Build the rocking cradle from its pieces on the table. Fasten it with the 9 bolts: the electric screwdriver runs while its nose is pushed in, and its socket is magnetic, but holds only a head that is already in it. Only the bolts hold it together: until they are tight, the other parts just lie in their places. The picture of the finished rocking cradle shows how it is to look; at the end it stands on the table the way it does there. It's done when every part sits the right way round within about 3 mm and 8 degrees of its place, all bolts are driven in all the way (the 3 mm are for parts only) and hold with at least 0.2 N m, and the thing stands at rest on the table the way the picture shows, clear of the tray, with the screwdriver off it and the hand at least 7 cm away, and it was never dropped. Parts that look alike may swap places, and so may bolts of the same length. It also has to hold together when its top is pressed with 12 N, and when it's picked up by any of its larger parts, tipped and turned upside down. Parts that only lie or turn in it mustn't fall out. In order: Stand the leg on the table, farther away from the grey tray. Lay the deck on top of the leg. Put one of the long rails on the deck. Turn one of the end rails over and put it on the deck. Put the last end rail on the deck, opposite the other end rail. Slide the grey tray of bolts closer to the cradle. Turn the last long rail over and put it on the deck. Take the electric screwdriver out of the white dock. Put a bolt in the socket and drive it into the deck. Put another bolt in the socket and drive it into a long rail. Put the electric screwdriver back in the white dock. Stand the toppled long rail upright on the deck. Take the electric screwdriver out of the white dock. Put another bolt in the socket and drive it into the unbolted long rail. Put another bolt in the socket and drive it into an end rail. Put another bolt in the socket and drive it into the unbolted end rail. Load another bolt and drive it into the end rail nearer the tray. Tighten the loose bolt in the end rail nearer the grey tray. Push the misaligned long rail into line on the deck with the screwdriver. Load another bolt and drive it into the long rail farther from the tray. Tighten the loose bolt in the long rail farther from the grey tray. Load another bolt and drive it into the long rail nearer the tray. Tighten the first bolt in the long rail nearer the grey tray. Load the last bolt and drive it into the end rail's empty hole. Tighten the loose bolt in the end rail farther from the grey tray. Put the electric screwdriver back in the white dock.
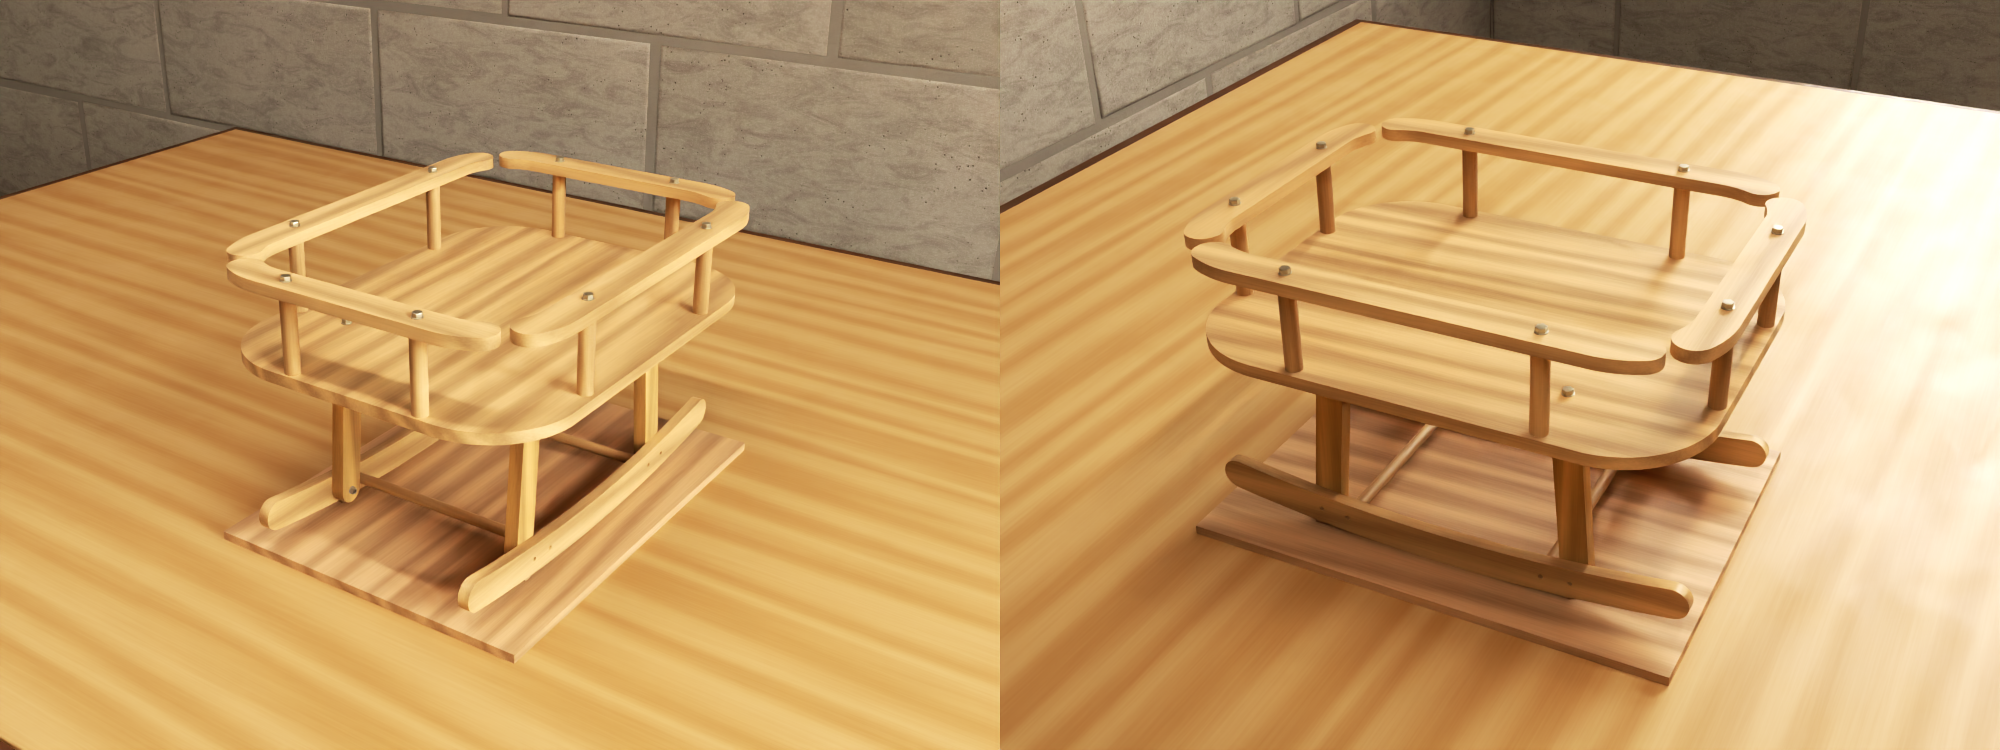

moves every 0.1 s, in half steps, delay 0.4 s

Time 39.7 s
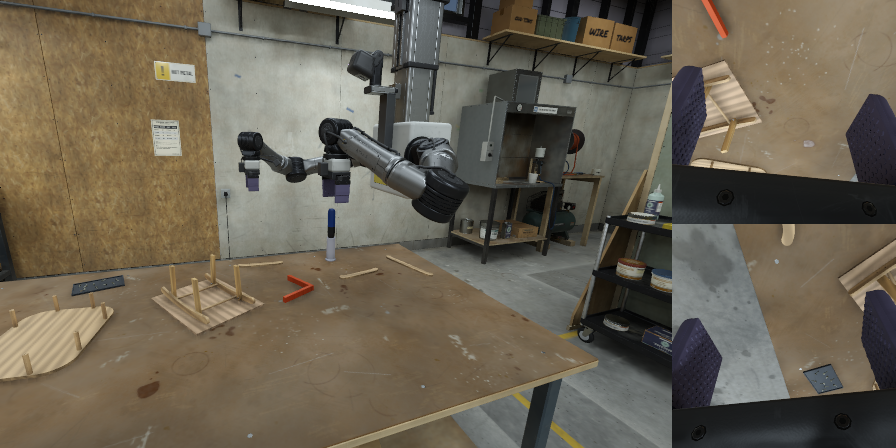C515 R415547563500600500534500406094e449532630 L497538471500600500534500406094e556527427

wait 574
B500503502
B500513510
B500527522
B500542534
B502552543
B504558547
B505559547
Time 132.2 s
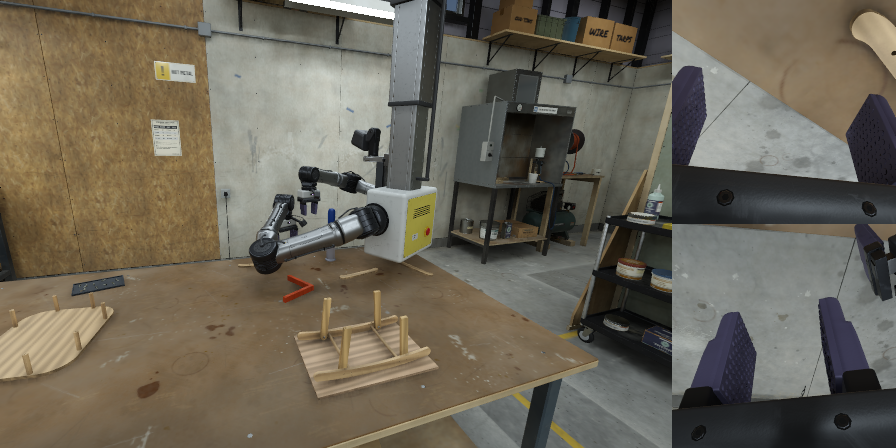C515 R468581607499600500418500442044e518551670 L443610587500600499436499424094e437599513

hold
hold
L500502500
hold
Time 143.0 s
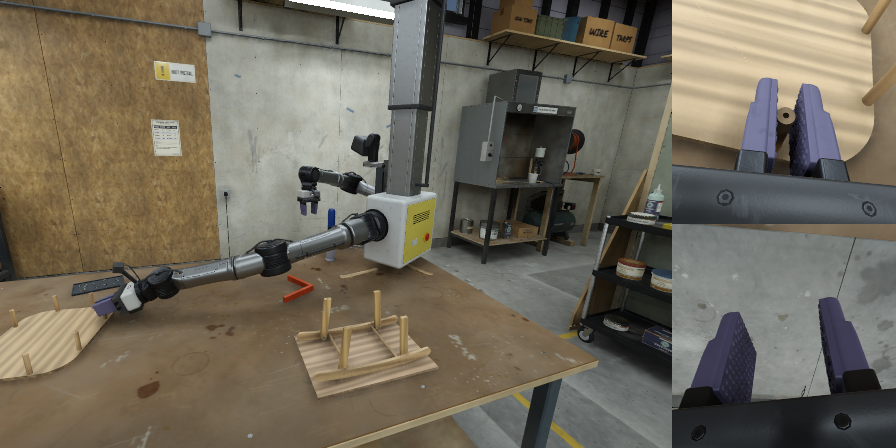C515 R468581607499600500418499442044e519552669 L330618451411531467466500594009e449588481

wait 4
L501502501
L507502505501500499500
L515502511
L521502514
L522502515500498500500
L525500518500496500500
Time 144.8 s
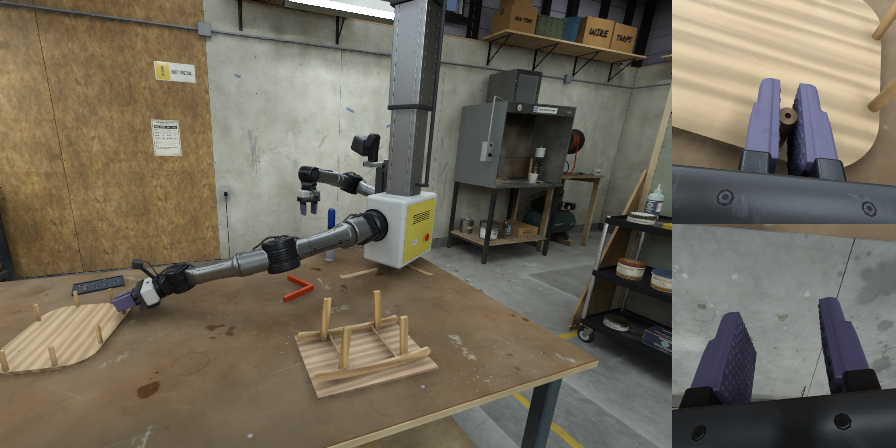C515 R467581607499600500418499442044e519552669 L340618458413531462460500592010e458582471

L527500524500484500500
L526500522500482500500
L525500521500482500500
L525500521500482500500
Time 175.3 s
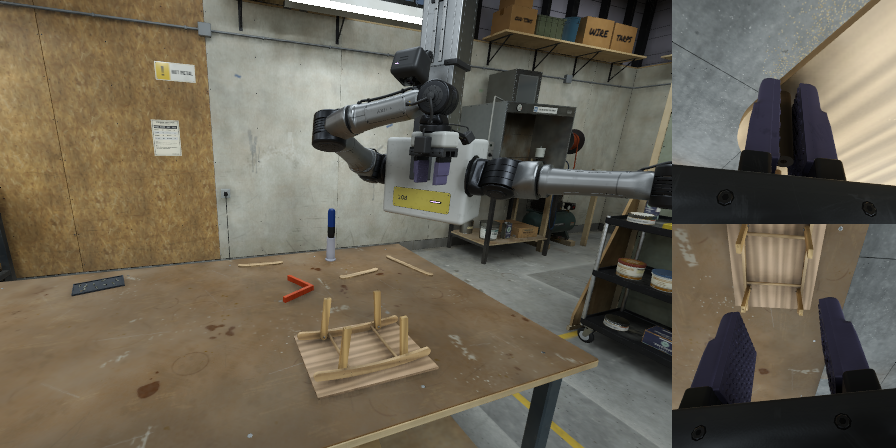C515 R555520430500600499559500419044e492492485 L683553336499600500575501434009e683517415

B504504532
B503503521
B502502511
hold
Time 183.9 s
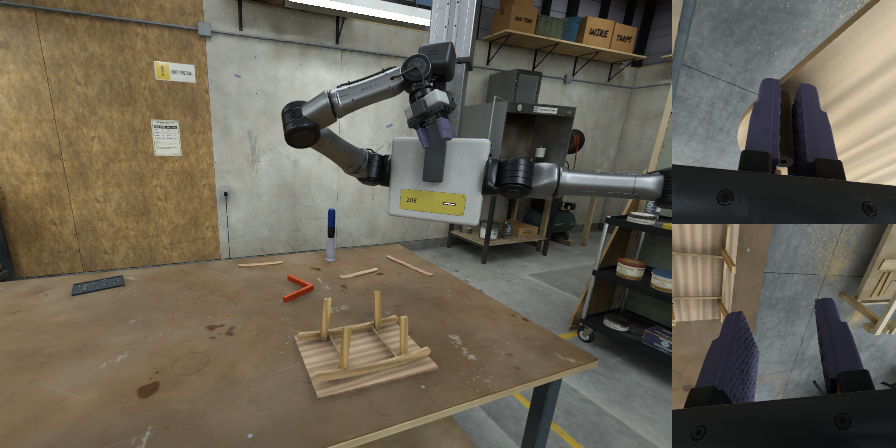C515 R556498446529588462564453440040e469489480 L685544373500600500559500419009e716521444

R407512523478502479500e433576622 L404498534499520499500e480474472
R406518522480502481500 L404498534500520500500
R404524520480502481500 L404496534500520500500
R406528516480502481500 L405496536499520499500e465464462
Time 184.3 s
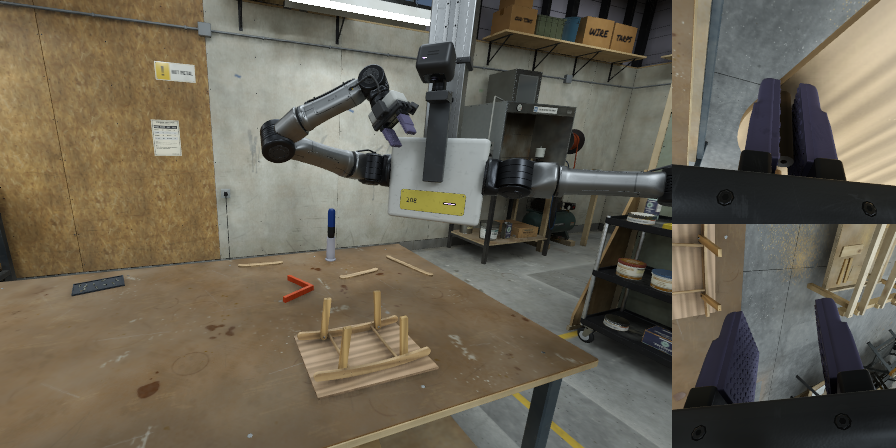C515 R539496453539577449555436446040e450501499 L666543380500600500547500412009e714519441

R409530510480502481500e490556643 L405494536497520500500
R411534506480502481500 L408494536497520500500
R414540503480502481500 L408498536499520499500
R419550501482502481500 L405498533497520500500
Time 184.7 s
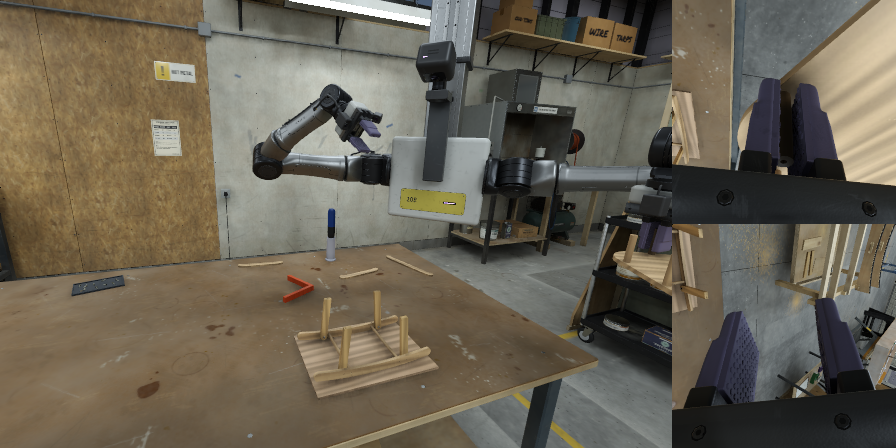C515 R516500459550559436542419459040e438518527 L643543388501600501532501405009e709514433

R427558497484502482500 L404498531499520501500
R432564494482500484500 L405498533499520501500e430460456
R434570490482500484500 L407502534497520500500
R437574485484502485500 L405502533497520500500
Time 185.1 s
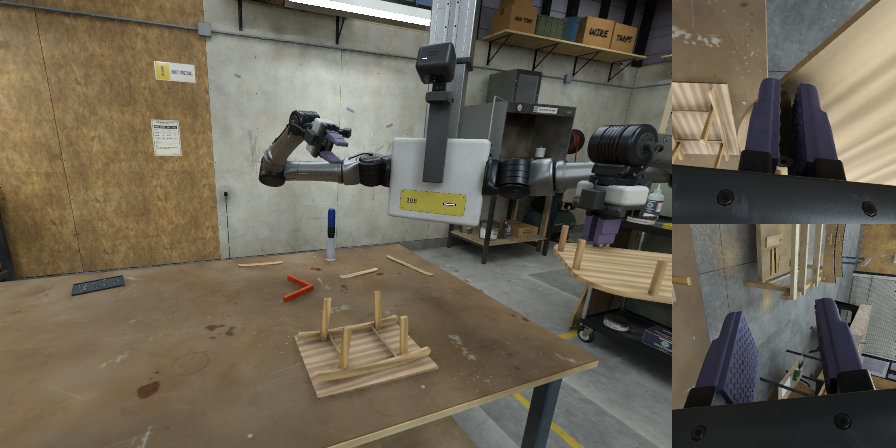C515 R497507461556541428529409471040e437528557 L623543396501600501517501401009e699505424

R444576478485502487500 L404504534497520500500e414468462
R454580474486502488500 L404506531499520501500
R464586470488500490500 L404508531499520501500e405476471
R474590469489500491500e503582473 L405510533497520500500
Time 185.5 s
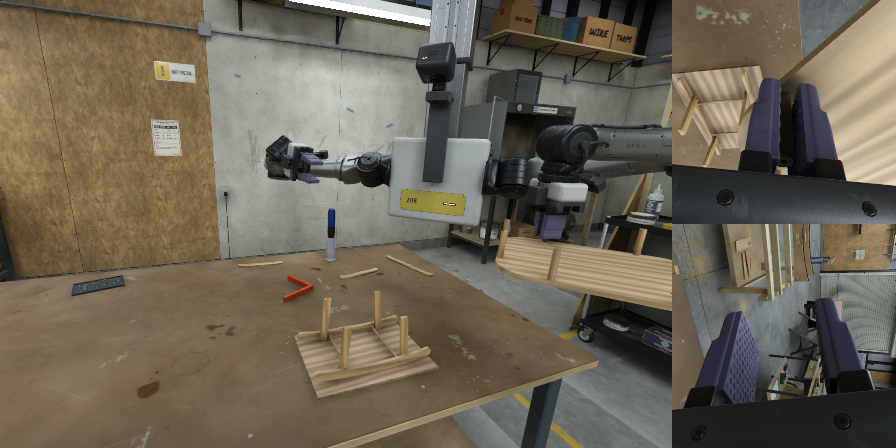C515 R483519460560526424518403482040e441525574 L606543403501600501504501400009e683497415

R482590468490500493500e511608471 L404508534496520501500
R487586468493500493500e523620468 L404506534497520503500
R490574468495500494500e530612467 L404506534499520501500
R493556474496502496500e527584473 L402508536497520500500
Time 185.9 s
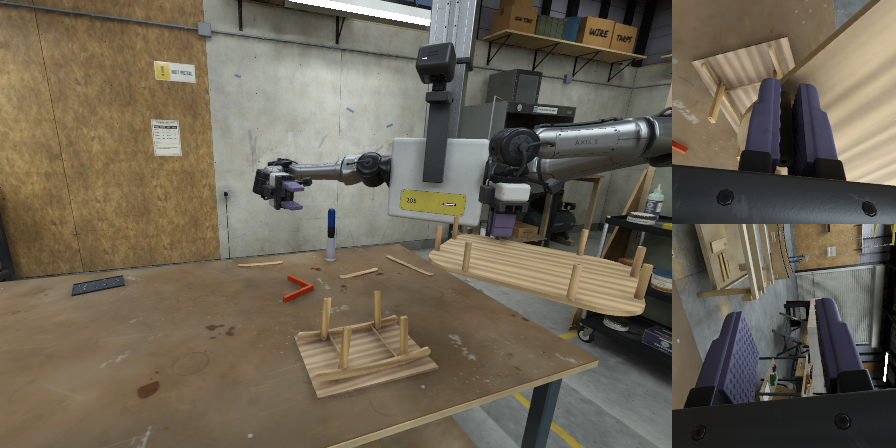C515 R471538454561510421507400493040e441533572 L582545411501600502486502401009e663492407

R492536483497502497500 L404512537497520500500
R495516494e510526491 L405512536497522503500
L407512532497524503500
R501500499 L405516527497524503500e407512515
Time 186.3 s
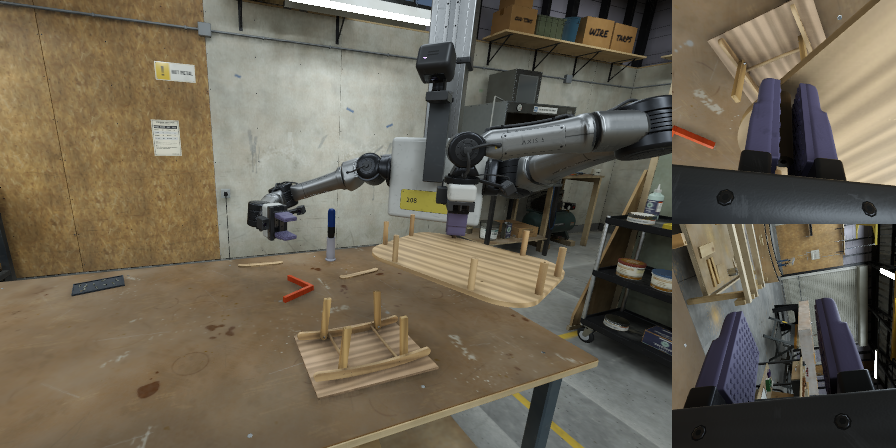C515 R468555449562502421502400499040e446557565 L564547418501600501473502404009e640489403

L405522527499524501500
L410526532499526501500e411520522
L424528529497526503500
L451528518497522503500
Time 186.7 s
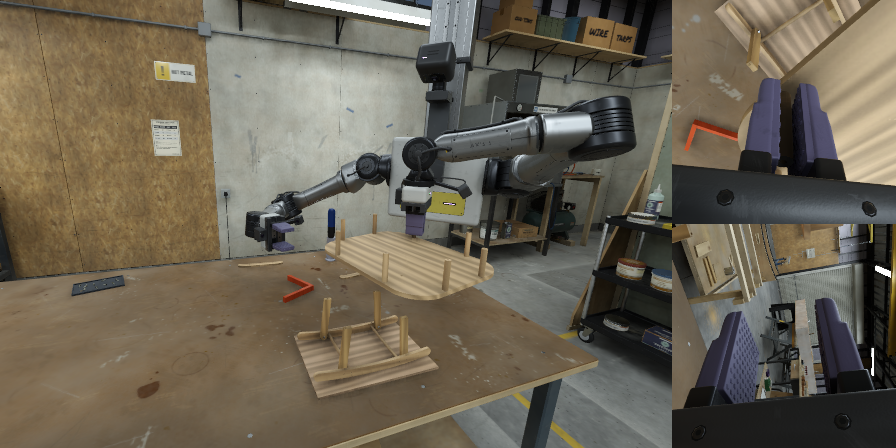C515 R467561446561500421500400500040e448564563 L541550427502600501456502410009e618491404

L476522506497516503500
L492510497497508503500
hold
hold
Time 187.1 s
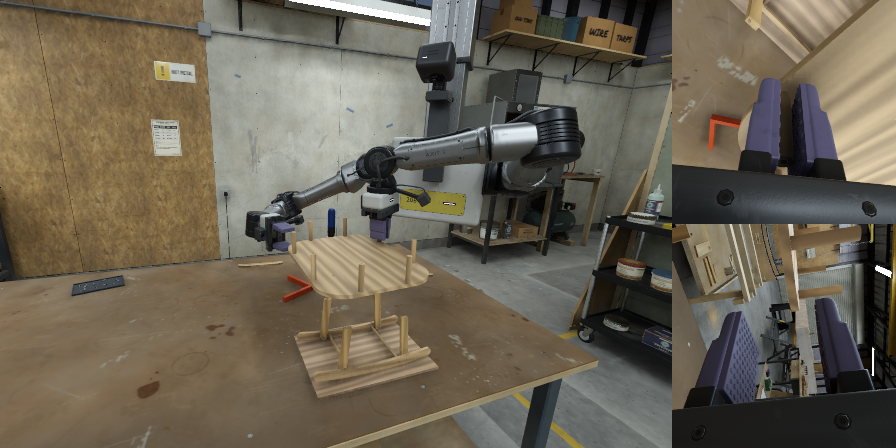C515 R467561445561500421500400500040e448564563 L523556434502600501439503421009e598496409

L499498499497500503500
L500498500497500506500
hold
hold
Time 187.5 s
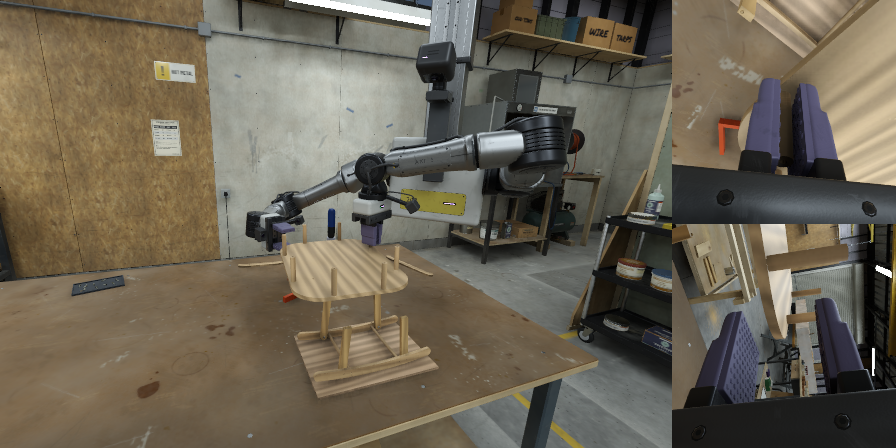C515 R467561445561500421500400500040e448564563 L519559435502600501433502426009e595498409

hold
hold
L499498499
hold
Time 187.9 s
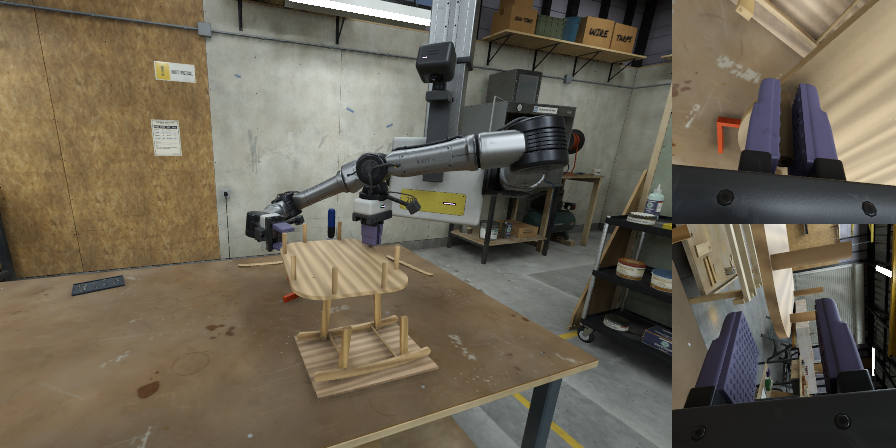C515 R467561445561500421500400500040e448564563 L520559435500600501433501426009e596498409

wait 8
R505506490500498500500e505516487
R509512478500496500500e511532471
R517510471499496499500
R520504468
R520500471
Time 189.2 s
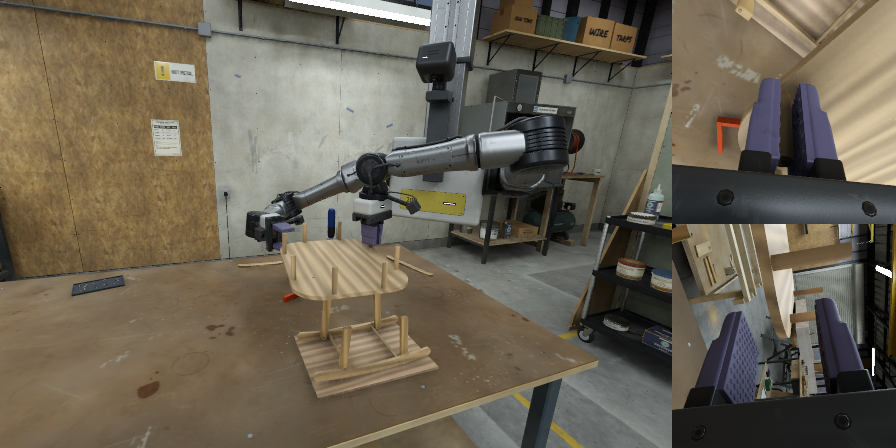C515 R467561445561500421500400500040e448564563 L520559435500600501433501426009e595498409

R519502474
R513502485
hold
hold
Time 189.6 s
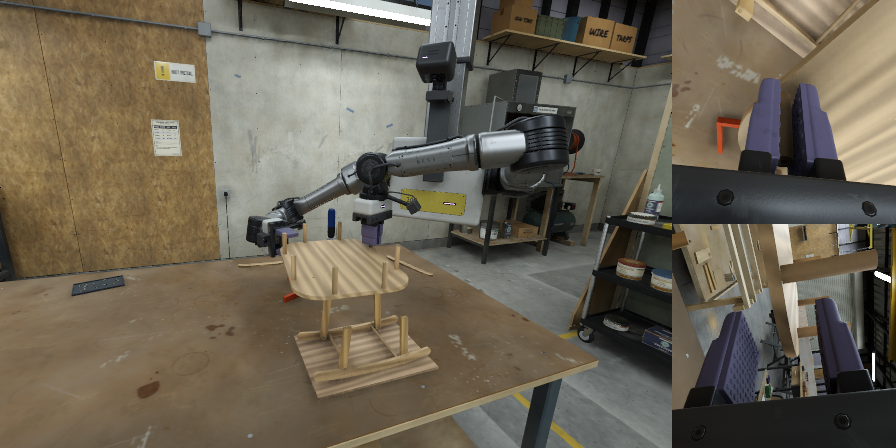C515 R471563439563499422499400501040e450570556 L520559435500600501433501426009e595498409

R499500499500500500460
hold
hold
hold
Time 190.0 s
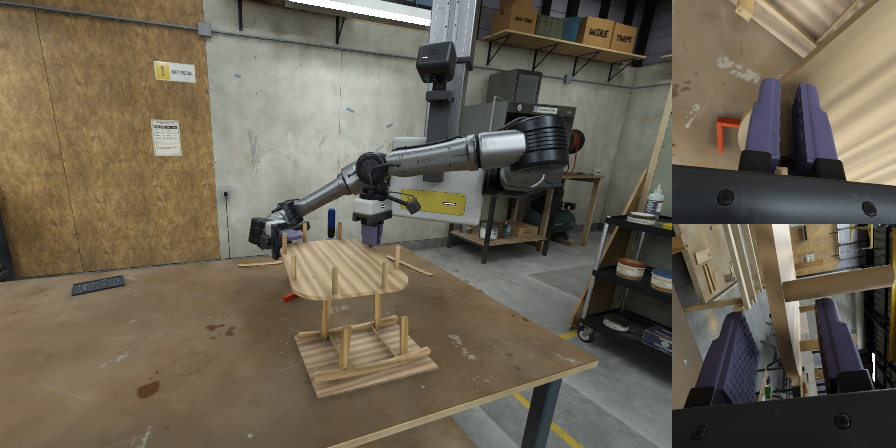C515 R473563437563499422499400501040e450571553 L520559435500600501433501426009e595498409

hold
hold
hold
hold
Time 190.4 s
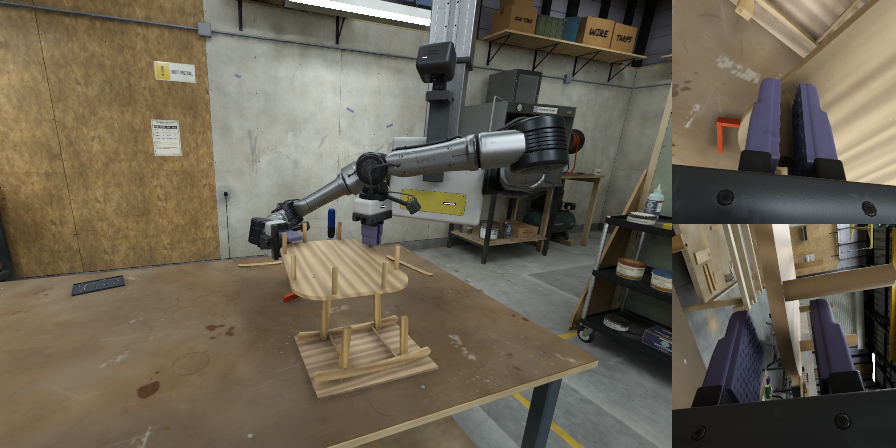C515 R473563436563499422499400501029e450571553 L520559435500600501433501426009e595498409

hold
hold
hold
hold
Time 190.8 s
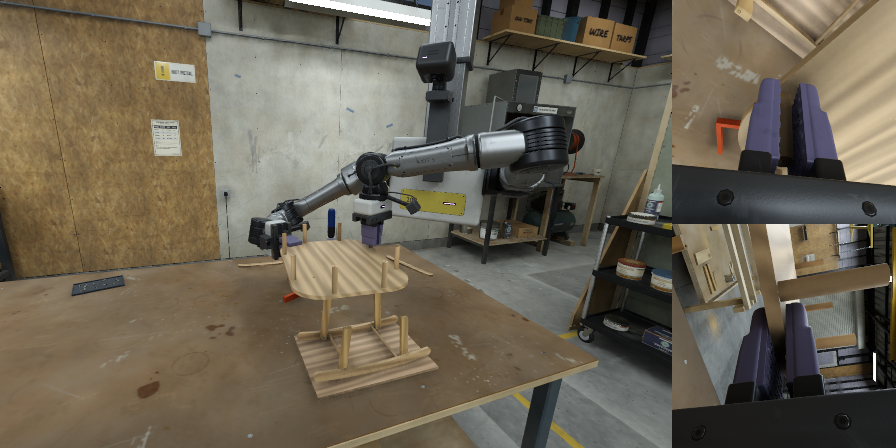C515 R473563436563499422499400500007e450571553 L520559435501600500433500426009e595498409

hold
hold
hold
L499498499501500501526
hold
R500498500
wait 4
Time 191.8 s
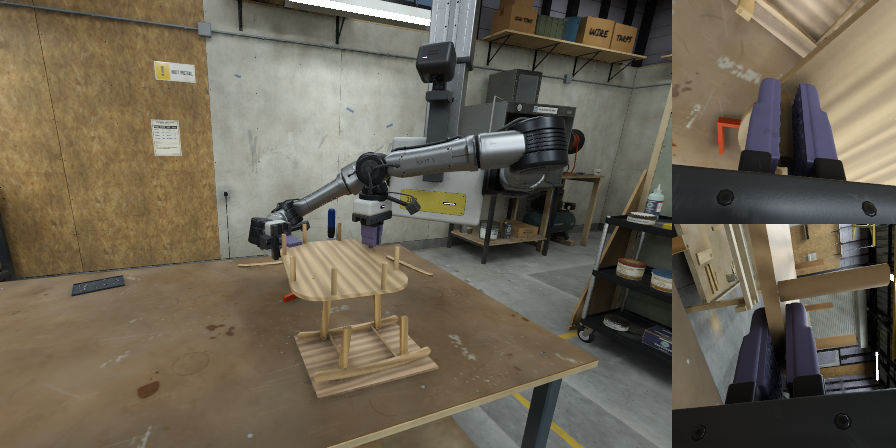C515 R473563436563499422499400500007e450571553 L519559435501600501433501426009e595499409

hold
L500496500
L501478501
L503458500e507472507
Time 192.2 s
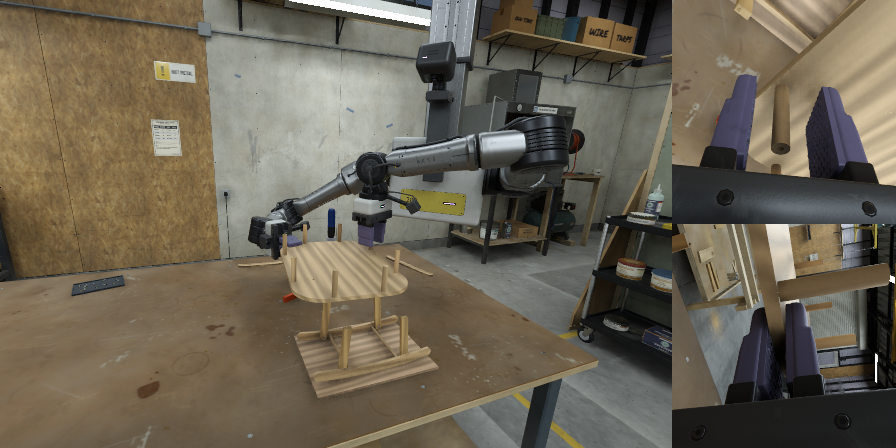C515 R473564436563501422501400500007e450570553 L519559435500600501433501426035e596498409

L503438500
L503428500
L501438499
L500460497
L500480497
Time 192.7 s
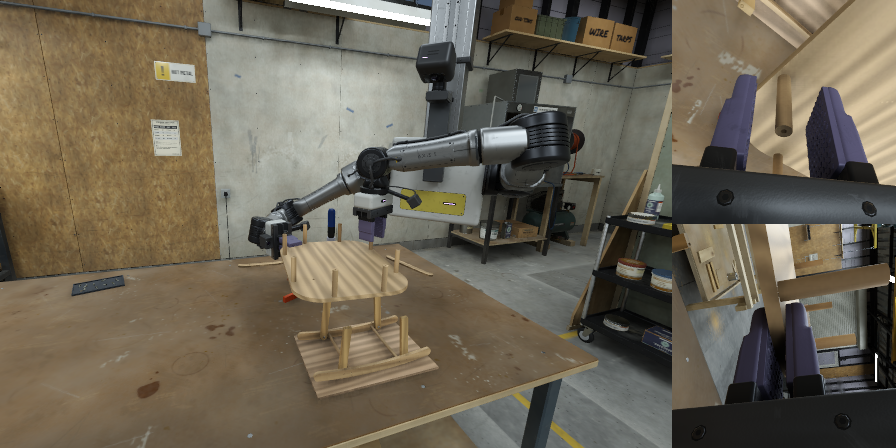C515 R473564436563501422501400500007e450570553 L520554435500600501433501426035e596495410

hold
hold
hold
hold
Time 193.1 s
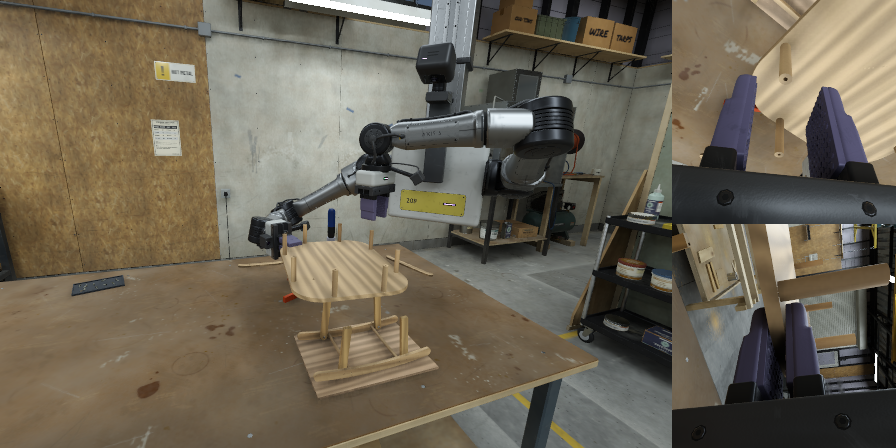C515 R473563436563501422501400500007e450571553 L520542435500600501433501426035e598490411

R500498500
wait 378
Re497492500
Re487474501
Re482464501
Re482462501
